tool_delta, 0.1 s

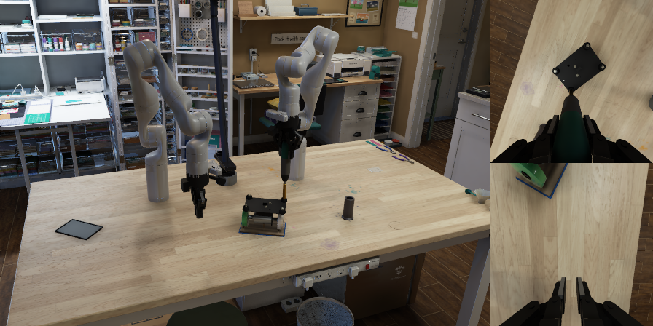R -148 730 1301, 0 100 -1, 36 0 -93, 15. L 159 586 1487, 0 100 -1, -69 0 73, 36. Camera 891, 0 39 92, 100 -1 0

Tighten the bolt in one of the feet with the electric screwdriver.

R500500500 L500500506500500500464
